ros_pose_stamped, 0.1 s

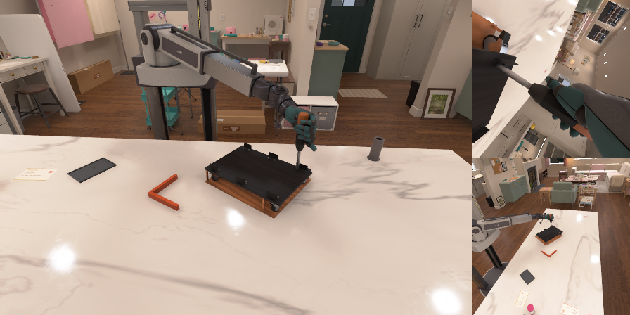R 688 628 199, 94 -22 -25, 21 97 -7, 0, tips 65 96 79, 21 43 86, 5 35 80, -11 32 76, -28 39 72. Base. Camera 1412 492 573, -85 -8 -52, -9 100 -1
pose: {position: {x: 0.6878, y: 0.6278, z: 0.1988}, orientation: {x: 0.062, y: 0.787, z: -0.095, w: 0.607}}
gripper: {position: 0.0000}
thumb: {thumb_x: 0.0648, thumb_y: 0.0964, thumb_z: 0.0785}
index: {index_x: 0.0213, index_y: 0.0434, index_z: 0.0855}
middle: {middle_x: 0.0047, middle_y: 0.0348, middle_z: 0.0803}
ring: {ring_x: -0.0109, ring_y: 0.0316, ring_z: 0.0756}
little: {little_x: -0.0278, little_y: 0.0393, little_z: 0.0720}
base: {forward: 0.0000, left: 0.0000, turn_left: 0.000}

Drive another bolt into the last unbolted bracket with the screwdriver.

pose: {position: {x: 0.6874, y: 0.6278, z: 0.1969}, orientation: {x: 0.061, y: 0.786, z: -0.096, w: 0.608}}
thumb: {thumb_x: 0.0642, thumb_y: 0.0955, thumb_z: 0.0798}
index: {index_x: 0.0213, index_y: 0.0417, index_z: 0.0796}
middle: {middle_x: 0.0049, middle_y: 0.0344, middle_z: 0.0737}
ring: {ring_x: -0.0109, ring_y: 0.0314, ring_z: 0.0703}
little: {little_x: -0.0278, little_y: 0.0386, little_z: 0.0693}
base: {forward: 0.0000, left: -0.0002, turn_left: 0.000}
